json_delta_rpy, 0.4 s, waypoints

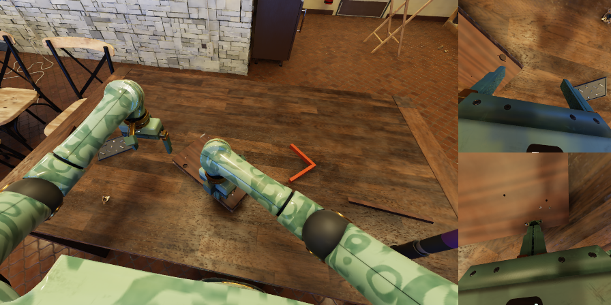R 396 94 803, -4 2 -100, -52 -85 0, 1. L 485 336 894, 0 0 -100, -4 100 0, 110. Base. Camera 129 12 1396, 60 10 -79, 16 -99 0

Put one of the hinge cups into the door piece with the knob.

{"right": {"position": {"x": 0.4, "y": -0.2, "z": 0.2}, "rotation": {"roll": 0.1, "pitch": 0.0, "yaw": 0.0}, "grip": 0.18}, "left": {"position": {"x": 0.3, "y": -0.2, "z": -0.1}}, "base": {"forward": 0.0, "left": 0.1, "turn_left": 0.0}}
